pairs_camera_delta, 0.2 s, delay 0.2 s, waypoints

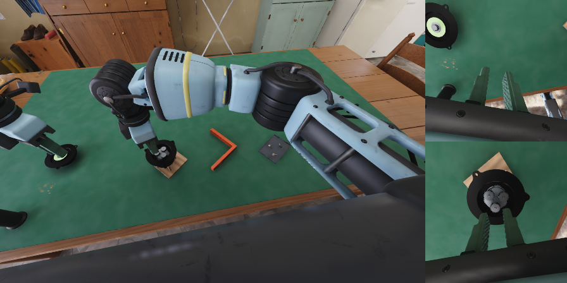R -181 14 456, -1 59 81, 49 71 -51, 22. L -407 24 392, 0 58 82, 96 23 -16, 23. Head -10 55. Camera 503, 0 -58 -82

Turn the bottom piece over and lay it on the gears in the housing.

R: position x=+0 y=-2 z=-3 rotation rx=+0.1 ry=-0.4 rz=-0.4 | L: position x=+0 y=-2 z=-3 rotation rx=+0.3 ry=+0.3 rz=+0.3 | head pan=+0.1 tilt=+0.1
